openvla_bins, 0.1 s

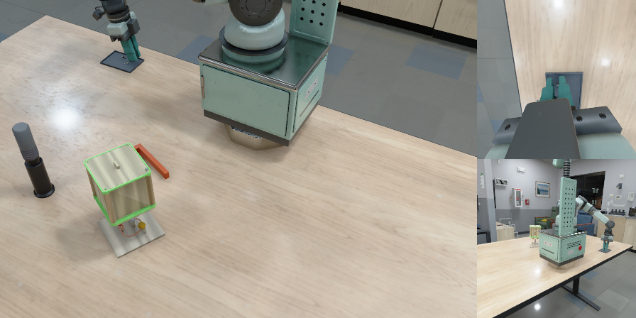R -326 -323 1562, 19 74 64, -30 66 -68, 12. Camera 893, 1 -72 -70

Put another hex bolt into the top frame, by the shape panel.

128 128 129 128 128 128 33
